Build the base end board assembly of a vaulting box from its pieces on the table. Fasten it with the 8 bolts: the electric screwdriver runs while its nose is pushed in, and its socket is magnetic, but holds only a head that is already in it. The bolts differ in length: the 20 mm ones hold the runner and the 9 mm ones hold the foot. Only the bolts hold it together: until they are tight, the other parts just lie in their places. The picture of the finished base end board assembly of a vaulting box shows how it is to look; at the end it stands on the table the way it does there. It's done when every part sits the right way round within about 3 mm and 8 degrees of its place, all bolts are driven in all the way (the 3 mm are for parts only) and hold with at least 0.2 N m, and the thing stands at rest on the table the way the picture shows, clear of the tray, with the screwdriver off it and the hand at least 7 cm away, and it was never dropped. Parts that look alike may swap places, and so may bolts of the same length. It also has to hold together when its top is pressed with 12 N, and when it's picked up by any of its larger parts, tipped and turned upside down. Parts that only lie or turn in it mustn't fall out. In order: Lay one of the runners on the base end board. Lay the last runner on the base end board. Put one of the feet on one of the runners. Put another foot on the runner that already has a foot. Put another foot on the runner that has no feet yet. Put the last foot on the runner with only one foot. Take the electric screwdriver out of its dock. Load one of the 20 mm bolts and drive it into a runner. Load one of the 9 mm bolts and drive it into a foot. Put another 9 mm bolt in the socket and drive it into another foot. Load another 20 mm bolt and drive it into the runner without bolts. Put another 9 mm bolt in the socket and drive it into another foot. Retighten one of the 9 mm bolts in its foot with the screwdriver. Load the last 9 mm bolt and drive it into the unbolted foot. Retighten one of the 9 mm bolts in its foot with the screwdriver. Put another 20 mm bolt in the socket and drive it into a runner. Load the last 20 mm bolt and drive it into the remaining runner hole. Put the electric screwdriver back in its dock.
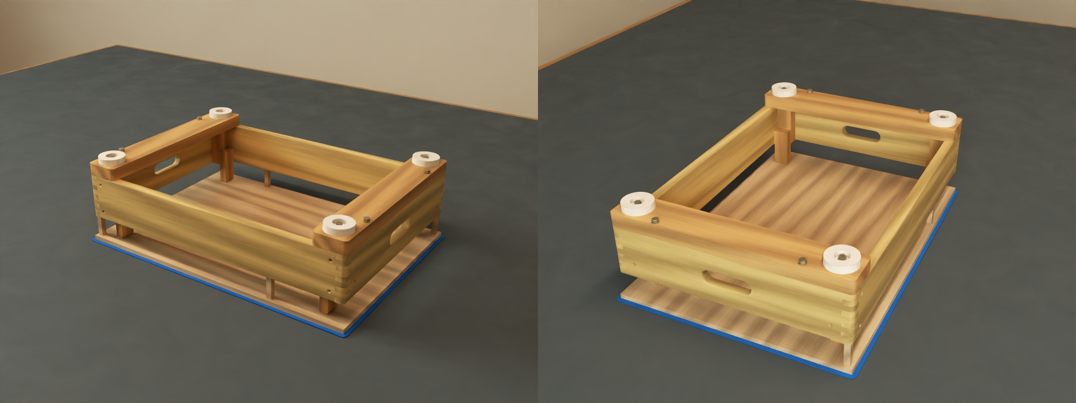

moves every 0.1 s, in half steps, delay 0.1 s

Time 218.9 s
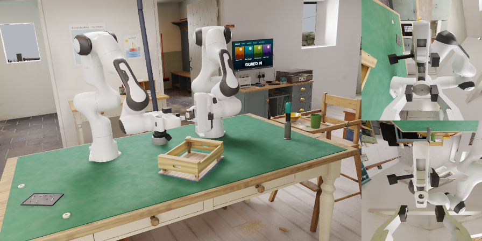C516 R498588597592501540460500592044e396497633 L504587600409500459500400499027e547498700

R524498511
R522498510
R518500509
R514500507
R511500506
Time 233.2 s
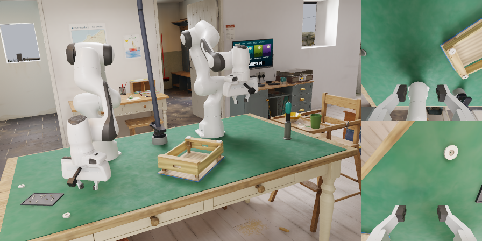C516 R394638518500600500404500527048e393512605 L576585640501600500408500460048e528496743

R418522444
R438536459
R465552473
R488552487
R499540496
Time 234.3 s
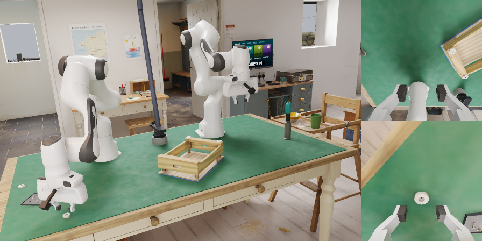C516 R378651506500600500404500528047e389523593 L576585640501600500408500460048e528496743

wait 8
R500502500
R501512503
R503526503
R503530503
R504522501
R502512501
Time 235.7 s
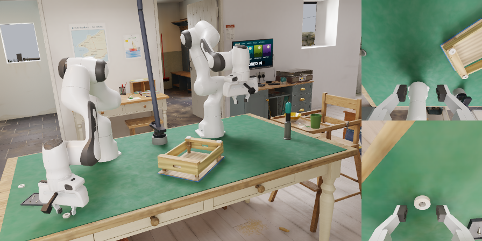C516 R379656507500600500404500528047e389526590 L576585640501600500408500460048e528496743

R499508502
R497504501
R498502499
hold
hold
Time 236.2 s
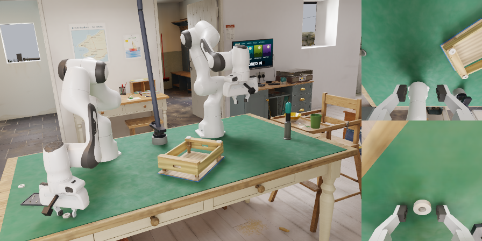C516 R379658507500600500404500528047e389527590 L576585640501600500408500460048e528496743

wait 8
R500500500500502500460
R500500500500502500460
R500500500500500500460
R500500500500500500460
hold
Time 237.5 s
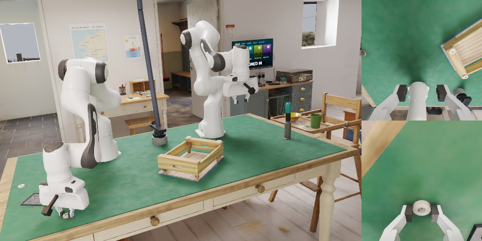C516 R379658507500600500404500528027e389527590 L576585640501600500408500460048e528496743

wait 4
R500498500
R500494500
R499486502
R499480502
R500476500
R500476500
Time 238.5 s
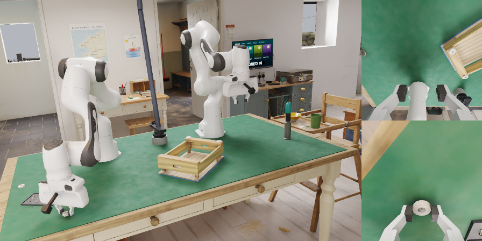C516 R379654507500600499404501529028e389524592 L576585640501600500408500460048e528496743

R500480500
hold
hold
hold
hold
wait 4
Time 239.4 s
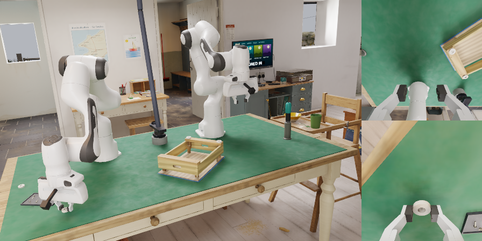C516 R379651507500600500404500529027e389523593 L576585640501600500408500460048e528496743

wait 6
R500492500
R501474498
R513460505
R538456518
R565462531
R585470541
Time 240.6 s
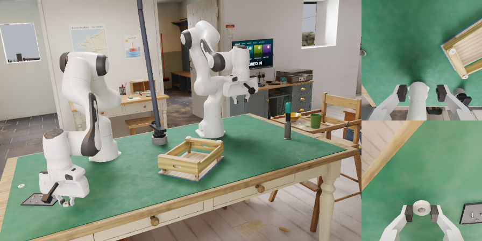C516 R384643509501600499404501529027e391516599 L576585640501600500408500460048e528496743

R595478544
R599484543500498500500
R599488543
R600488548
R600484548
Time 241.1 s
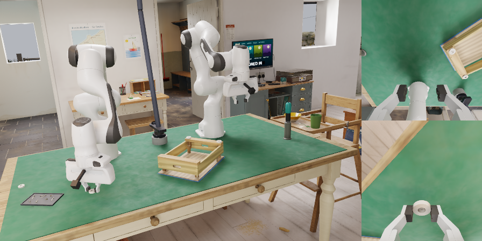C516 R409638521500600499404500528027e399510609 L576585640501600500408501460048e528496743

R598482547
R594484546
R593482543
R593482543
R594480546
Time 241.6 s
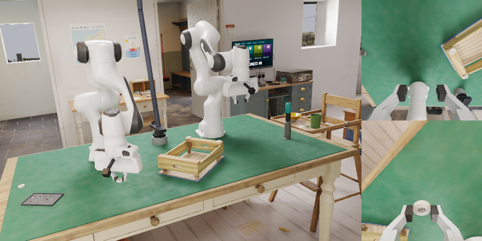C516 R434634533500600499404500528027e404507617 L576585640501600500408501460048e528496743

R595480548
R595482548
R595484548
R593484548
R594484546
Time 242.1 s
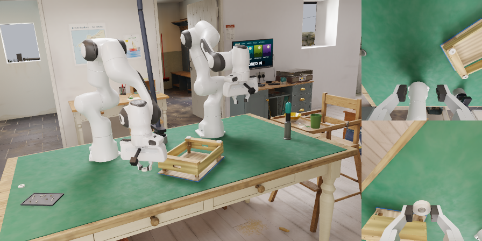C516 R459629545500600499404500529027e409505623 L576585640501600500408501460048e528496743

R597480545
R597480545
R595480544
R590482545
R590480545
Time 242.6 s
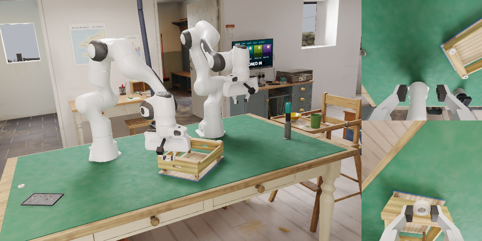C516 R484624557500600499404500528027e416507626 L576585640501600500408501460048e528496743

R590478545
R588480546
R576492542
R557516531
R536532517
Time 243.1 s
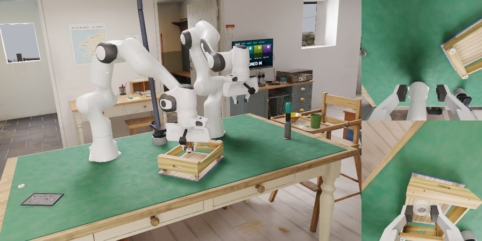C516 R506620568500600499404500528027e424510628 L576585640501600500408501460048e528496743

R515536505
R504524499
hold
hold
R500500500
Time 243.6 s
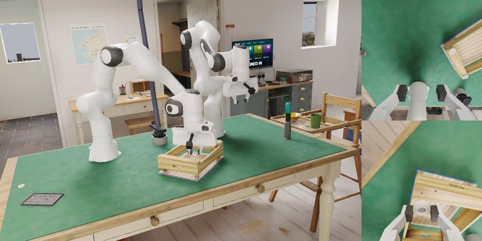C516 R510626570500600499404501528027e426513627 L576585640501600500408500460048e528496743

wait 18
R500502500
R498516499
R497532497
R497536497
R501528498
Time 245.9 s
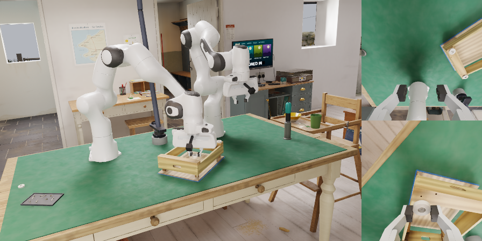C516 R509631569500600499404500528027e428515625 L576585640501600500408500460048e528496743

R502518501
R502510501
R500506500
R500504500
hold
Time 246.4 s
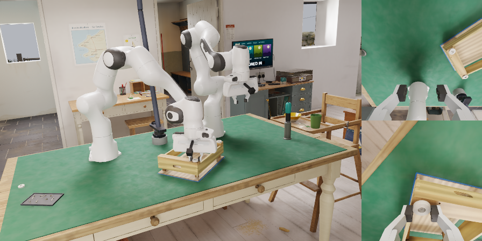C516 R509635569500600499404501528027e430516625 L576585640501600500408500460048e528496743

R500502500
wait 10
R500502500500500500515
R500502500500500500513
hold
hold
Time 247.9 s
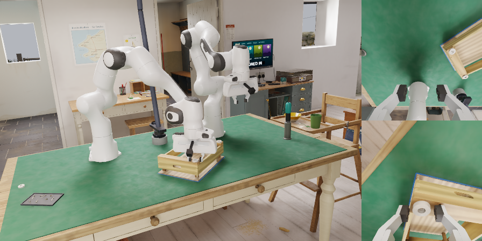C516 R509635569500600499404501528040e430517624 L576585640501600500408500460048e528496743

R501496498
R498482499
R492464499
R465458496
R437466493
R412482492
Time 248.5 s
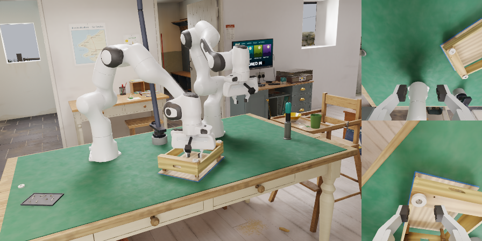C516 R505628569501600499404501528040e423511627 L576585640500600500408500460048e528496743

R401498497
R395508497
R394510494502500501504
R393510492
R391510491
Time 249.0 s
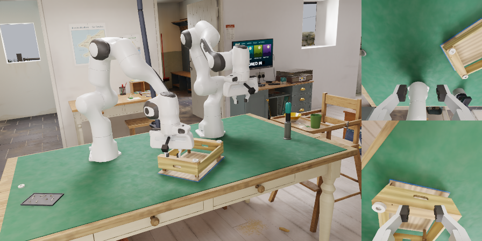C516 R478628567501600499404501528044e411503630 L576585640500600500408500460048e528496743

R392510494
R394508494
R394506494
R393504496
R393504496499500502503
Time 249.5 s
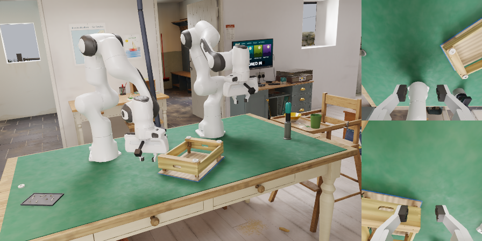C516 R450630566501600499404501528044e399498633 L576585640500600500408500460048e528496743

R394504493
R394506493
R391510496501502503497
R391512498
R391510496
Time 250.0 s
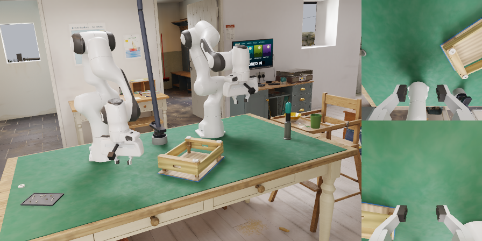C516 R421632565500600500404500528047e390496635 L576585640500600500408500460048e528496743

R394508494
R394508494
R394508493
R393510492
R394508493500500500504
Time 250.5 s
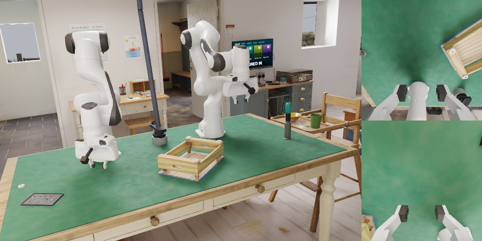C516 R393634563500600500404501528044e383495635 L576585640500600500408500460048e528496743

R394506493
R393504496
R391506502499502502500
R394508507
R399510511
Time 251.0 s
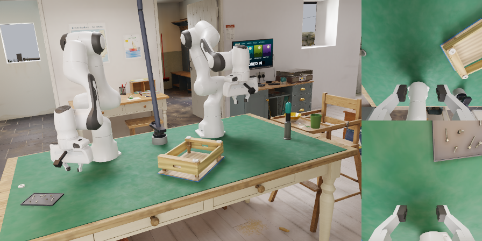C516 R365636563501600499404501528048e378496633 L576585640501600500408500460048e528496743

R400508513
R399506517499502502503
R394506518
R393508520
R392508519501500503497
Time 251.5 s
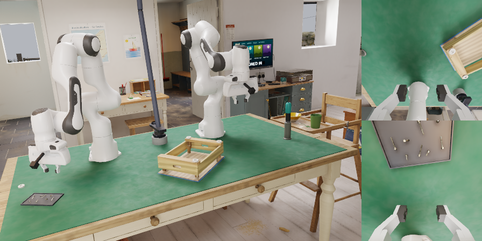C516 R338637567501600499404501528051e374498628 L576585640501600500408500460048e528496743

R391506521e484516467
R392506519
R397508521
R403516521500502500500
R412526520
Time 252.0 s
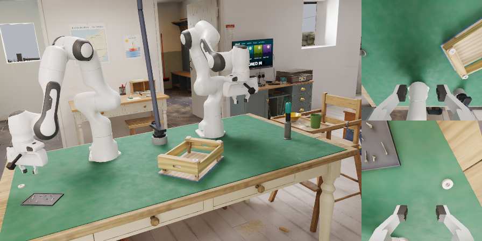C516 R310639573501600499404501528047e367503619 L576585640501600500408500460048e528496743

R438542514
R467550510499500502504
R488546504
R496532501
R501516498499500502497
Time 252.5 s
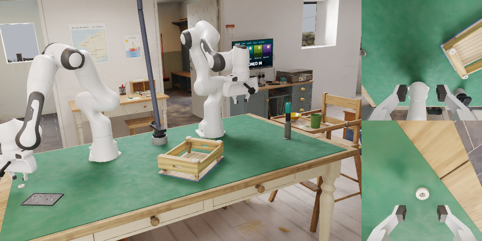C516 R298650576501600500404501528051e360511609 L576585640501600500408500460048e528496743

hold
hold
hold
hold
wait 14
R500508500
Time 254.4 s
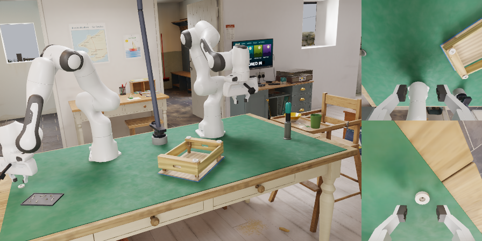C516 R298651576500600499404500528048e360511609 L576585640501600500408500460048e528496743

R499518502
R499526504
R499524504
R499518502
R499510502
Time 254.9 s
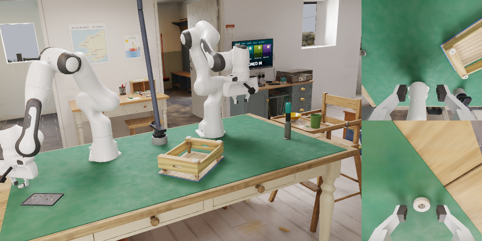C516 R298656576500600499404500528048e357514606 L576585640501600500408500460048e528496743

R500506500
R501504498
hold
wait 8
R500500500500500500460
R500500500500500500460
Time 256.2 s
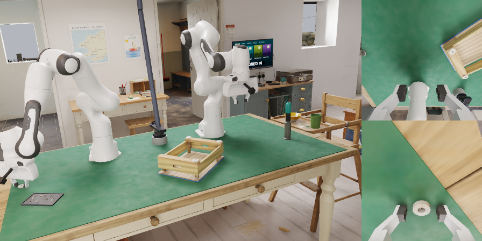C516 R298657576500600499404500528048e356515606 L576585640501600500408500460048e528496743

R500500500500500500460
R500500500500500500465
hold
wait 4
R500496500
R500490500
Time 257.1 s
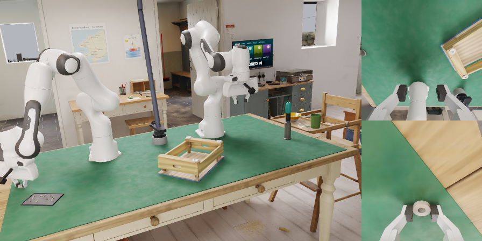C516 R298657576500600499404500528027e356515606 L576585640501600500408500460048e528496743

R501482498
R503478499
R502474501
R501478503
R500486500
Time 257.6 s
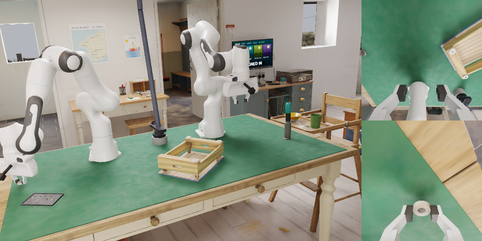C516 R299652576500600499404500528027e359511609 L576585640501600500408500460048e528496743

hold
hold
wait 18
R500490500
R502474501
R520460497
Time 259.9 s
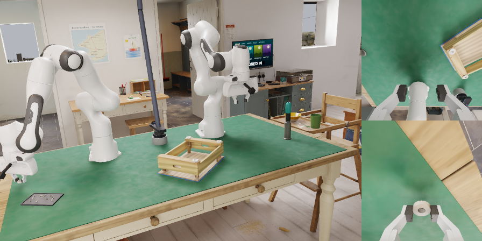C516 R299650576500600499404500528027e361509611 L576585640501600500408500460048e528496743

R550458490
R576464484
R591476481
R598484480
R600486480
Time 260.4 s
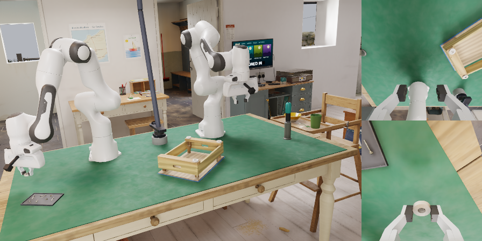C516 R315641573500600499404500528027e370501621 L576585640501600500408501460048e528496743

R600486480
R600488482
R600490482
R600488480
R603486477
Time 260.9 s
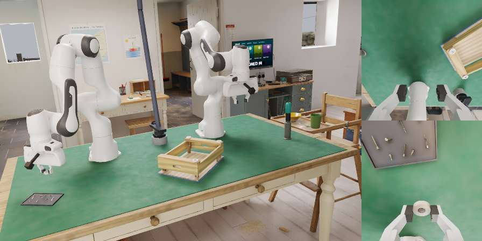C516 R342638568500600499404500529027e376497630 L576585640501600500408501460048e528496743

R607484480
R605482484
R600478488
R598478492
R602482493
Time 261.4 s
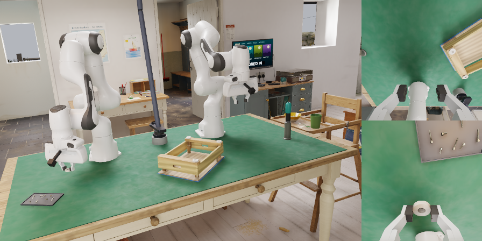C516 R369633564499600499404500529027e378495637 L576585640501600500408501460048e528496743

R606488499
R607490504
R604488511
R600484518
R596482528
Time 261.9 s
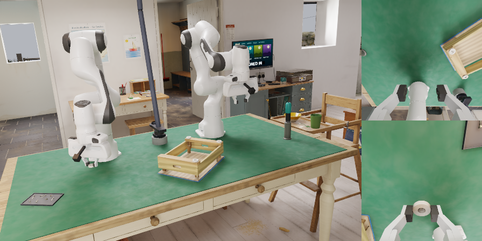C516 R396630565499600499404500529027e381494641 L576585640501600500408501460048e528496743

R597484538
R600486542
R601486538
R601486533
R599484533
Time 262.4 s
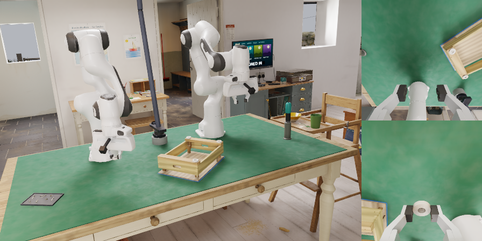C516 R422626574499600499404500528027e384493646 L576585640501600500408501460048e528496743

R600484535
R601484540
R598488541
R596488540
R592488539
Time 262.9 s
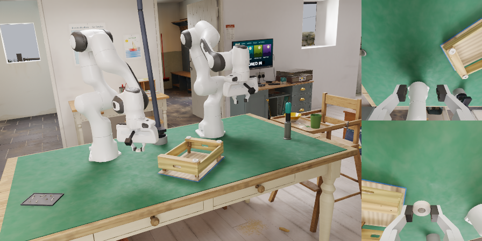C516 R448622584499600499404500528027e389494647 L576585640501600500408501460048e528496743

R593488537
R582498533
R559518525
R533532514
R515534505
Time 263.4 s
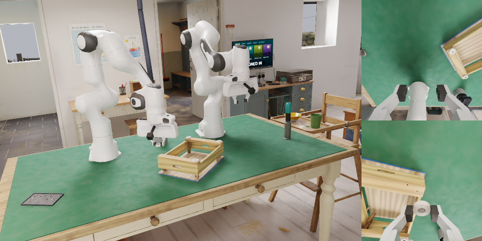C516 R468623592499600499404500528027e398496643 L576585640501600500408501460048e528496743

R504524499
hold
R498502499
hold
R500500500
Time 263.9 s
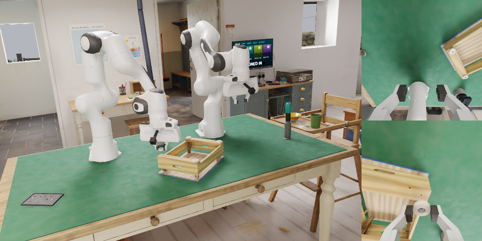C516 R469627593500600499404500528027e400496641 L576585640501600500408500460048e528496743

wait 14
R500502500
R500514500
R502526501
R500532500
R500528500
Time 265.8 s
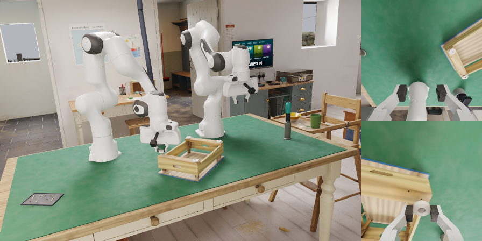C516 R469631592500600499404500528027e404498639 L576585640501600500408500460048e528496743

R500520500
hold
R500504500
hold
hold
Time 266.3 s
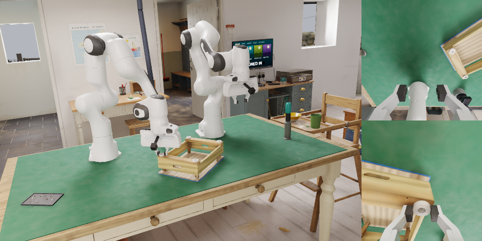C516 R469634593500600499404500528027e406499637 L576585640501600500408500460048e528496743

R500500500
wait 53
R500500500500500500515
R500500500500500500513
hold
hold
hold
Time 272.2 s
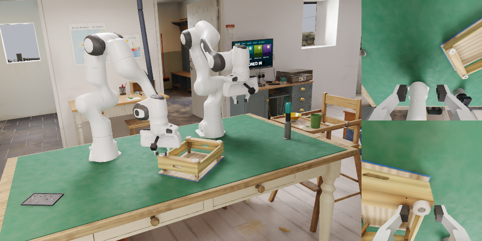C516 R469634593500600499404500528040e406499637 L576585640501600500408500460048e528496743

R500488500 L511500506500498500500
R498472499 L524502515500498500504
R481462489 L546502525500496500500
R451464476500498500496 L565504533500496500503
R425476465 L578506542500494500500
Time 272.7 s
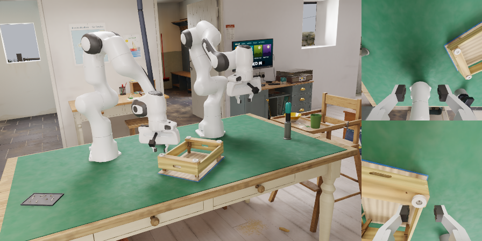C516 R465628590500600499404501527040e399496641 L585586644500600500409500458052e528496743

R412492461502498501493 L582506550500494500500
R406504459502498501500 L585506553500494500500
R407506457500498500500 L585506553501494498500
R408504455 L585506553501492498505
R408506453499498502496 L585506553501492498504
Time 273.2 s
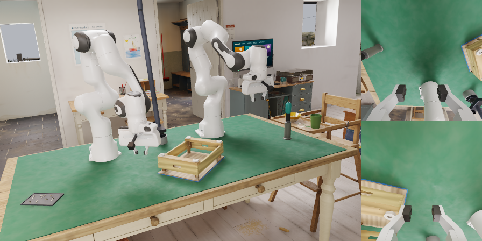C516 R441627579501600500403501525033e390494643 L607587658500600500412500453051e531495741

R407506452499498502500 L586506556501494498500
R405508452499498502500 L588504558501494498505
R403506451499498502500 L588502557500492500500
R402504453499498502495 L586502556500492500507
R406502454500498500500 L586504551501494498500
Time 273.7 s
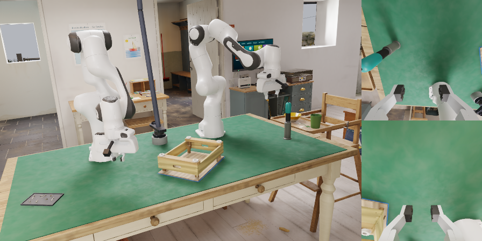C516 R415629567501600500403501522024e386494640 L630588673500600499415499448058e539494736

R407502457500498500500 L589506548501494498500
R406504454499498502500 L589506548501492498500
R403506451499498502496 L587504548501492498500
R403506451499498502500 L575504541
R404504453499498502497 L560508529501496498505
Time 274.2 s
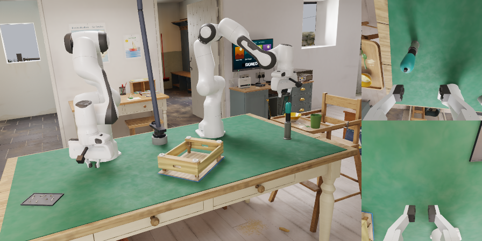C516 R390630555501600500402501519020e384496634 L652590685500600500418500443058e551493730

R404504453 L536512517
R402506453498498499500 L515518505
R401506457500498500500e503516456 L503514499500500500497
R402506459499498502496
R405504458499498502500 L500500500
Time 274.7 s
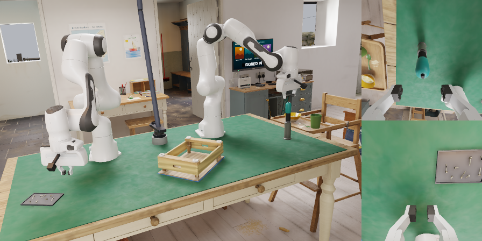C516 R364631543501600500401501517013e383499623 L657593687500600500418500442060e556493727

R405504458499498502500
R407506457
R413510459499498502497
R432522465
R454534475
